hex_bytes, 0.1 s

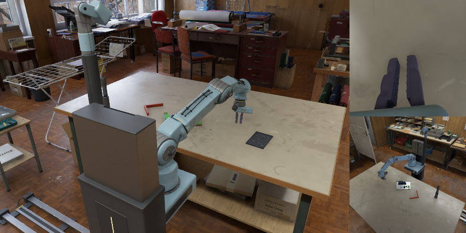R 347 741 1430, -10 95 -29, -96 -1 28, 12. Base. Camera 1543, -1 44 90, 100 2 0

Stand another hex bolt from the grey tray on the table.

83678780B83588D774D5B800800800
